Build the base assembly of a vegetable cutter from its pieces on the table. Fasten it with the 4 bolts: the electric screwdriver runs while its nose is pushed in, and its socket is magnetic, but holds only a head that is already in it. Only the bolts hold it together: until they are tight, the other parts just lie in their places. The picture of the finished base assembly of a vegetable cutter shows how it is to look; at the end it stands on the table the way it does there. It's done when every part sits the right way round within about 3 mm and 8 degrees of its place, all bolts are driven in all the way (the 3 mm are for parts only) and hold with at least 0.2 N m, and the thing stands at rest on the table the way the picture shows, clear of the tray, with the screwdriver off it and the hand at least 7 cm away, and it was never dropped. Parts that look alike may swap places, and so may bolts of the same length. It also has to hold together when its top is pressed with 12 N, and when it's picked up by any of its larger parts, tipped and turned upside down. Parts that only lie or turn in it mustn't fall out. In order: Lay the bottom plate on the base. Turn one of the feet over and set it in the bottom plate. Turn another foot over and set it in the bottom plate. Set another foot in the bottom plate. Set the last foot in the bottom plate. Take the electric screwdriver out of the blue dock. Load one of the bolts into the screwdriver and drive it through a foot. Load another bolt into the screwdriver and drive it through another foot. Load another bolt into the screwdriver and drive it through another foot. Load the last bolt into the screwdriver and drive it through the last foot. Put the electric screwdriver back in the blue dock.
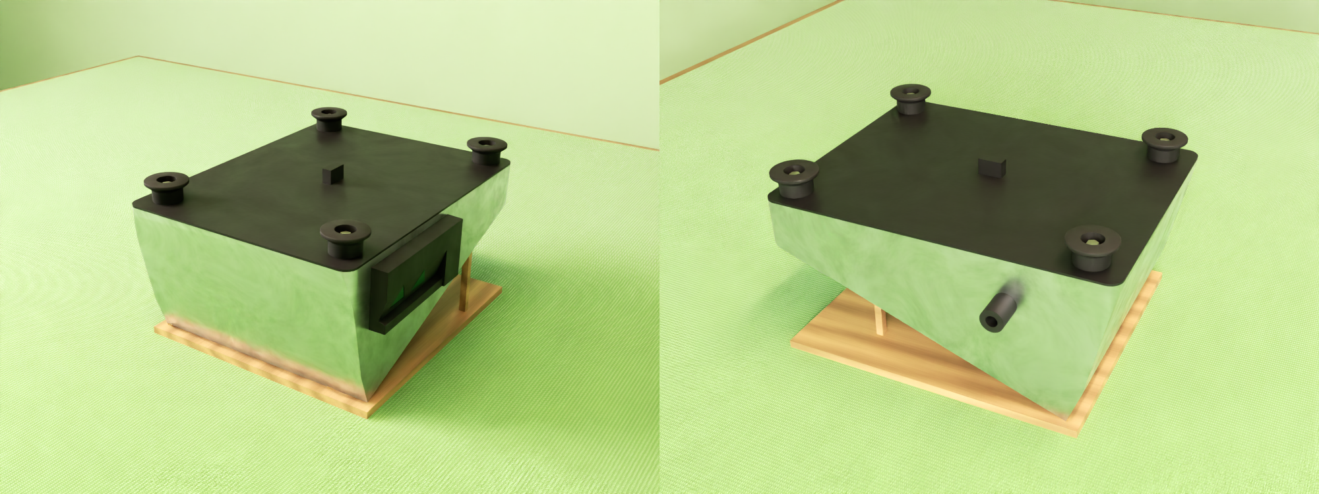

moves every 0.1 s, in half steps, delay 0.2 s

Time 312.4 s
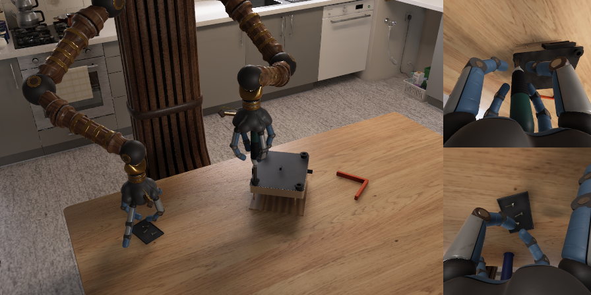C531 R422753555500600501404500527015t500483663i644500659m500518663r354500658e338644605 L521703582504600501458500591059t500539679i540500679m499461678r461500679e557658675

Lt500496500i496500500m501504500r505500500
hold
Lt500496500i496500500m500504500r505500500
Lt500496500i495500500m500504500r505500500
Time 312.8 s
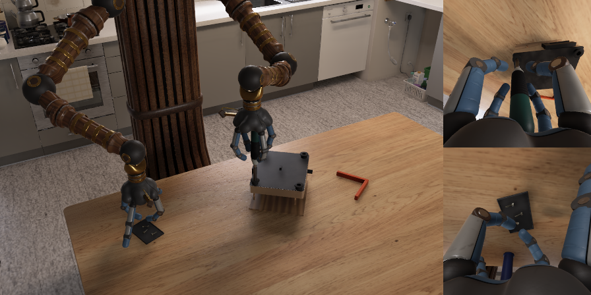C531 R422753555500600501404500527015t500483663i644500659m500518663r354500658e338644605 L522703582503600501458500591059t500539679i540500679m500461678r461500679e557658675

Lt500496500m500504500r505500500
Lt500496500i495500500m500504500r505500500
Lt500496500i495500500m500504500r505500500
Lt500496500i495500500m500504500r505500500
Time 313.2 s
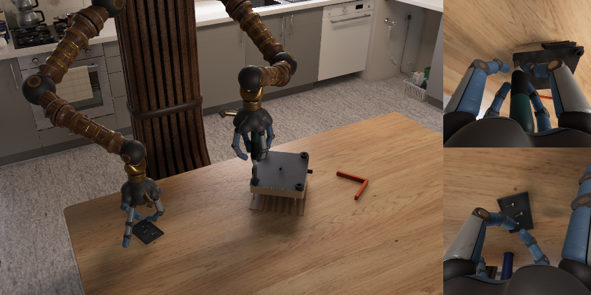C531 R422753555500600501404500527015t500483663i644500659m500518663r354500658e338644605 L522704582503600501458500591047t500533679i534500679m500466679r468500679e557658675

Lt500496500i495500500m500504500r506500500
Lt500496500i495500500m500505500r500500499
Lt500496500i495500500m500505500
Lt500496500i495500500m500505500
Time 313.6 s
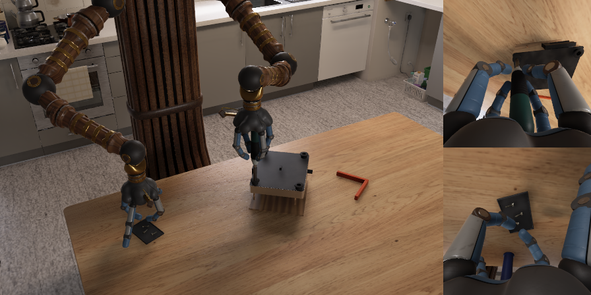C531 R422753555500600501404500527015t500483663i644500659m500518663r354500658e338644605 L522704582503600501458500591038t500528679i528500679m500471679r472500680e557658675

Lt500496500i495500500m500505500
Lt500501500i495500500m500502500
Lt500501500i495500500m500500499
Li494500500m500500499
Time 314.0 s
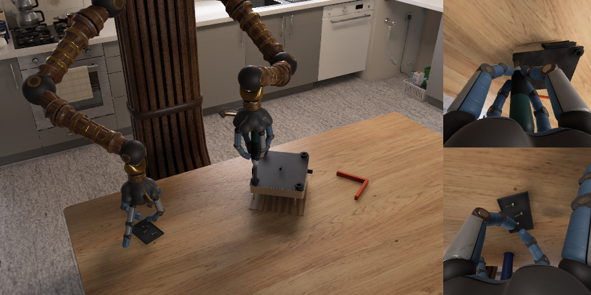C531 R422753555500600501404500527015t500483663i644500659m500518663r354500658e338644605 L522704582503600501458500591029t500524679i523500679m500475679r470500679e557658675

Lt500498500i498500499m500503499r502500500
Lt500494497i493500495m500509496r507500497
Lt500491495i488500492m500515493r513500494
Lt500490495i485500491m500516492r515500493
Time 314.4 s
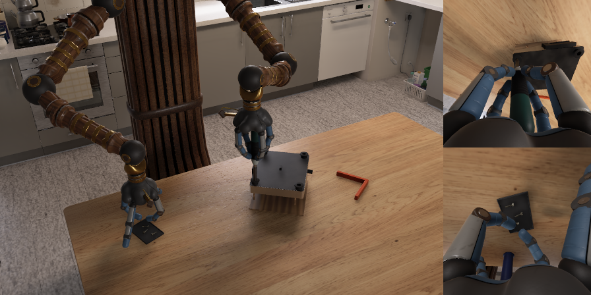C531 R422753555500600501404500527015t500483663i644500659m500518663r354500658e338644605 L522703582503600501458500591031t500525679i519500680m500475679r470500679e557658675

Li486500492
hold
hold
hold
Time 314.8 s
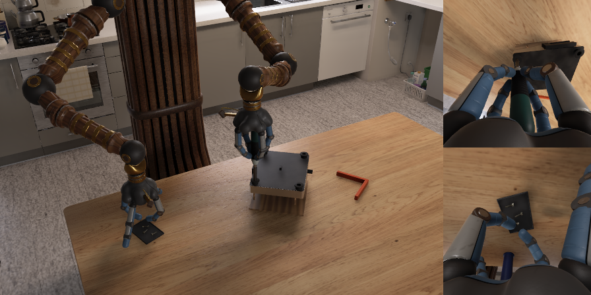C531 R422753555500600501404500527015t500483663i644500659m500518663r354500658e338644605 L522704582503600501458500591026t500523678i518500678m500477678r472500678e557658676

hold
hold
Li487499493
L503498505499500504500e511490499
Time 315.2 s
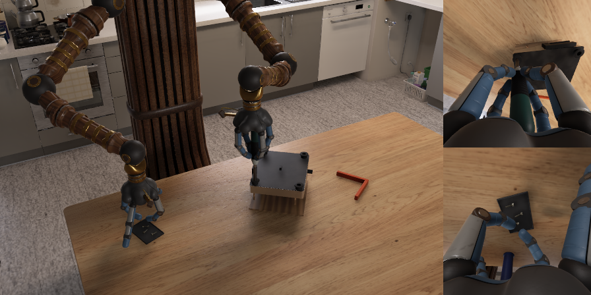C531 R422753555500600501404500527015t500483663i644500659m500518663r354500658e338644605 L522704582503600501458500591026t500523678i518500678m500477678r472500678e557658676

L504498507498500506500e518486503
L506498508498500506500e518486503
L505496505
Lm500516492
